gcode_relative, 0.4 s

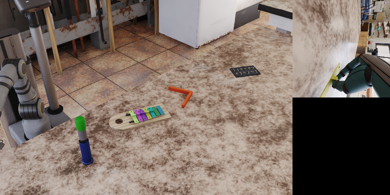R 385 -385 66, -24 -61 -76, 93 -36 0, 0, tips 13 32 104, 14 49 105, 6 37 56. Base. Camera 1406 -374 967, -63 52 -58, 65 76 -3

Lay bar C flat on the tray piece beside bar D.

G91 G1 X-0.2 Y0.3 Z0.2
M100 (base) 5.3 74.3 0.0
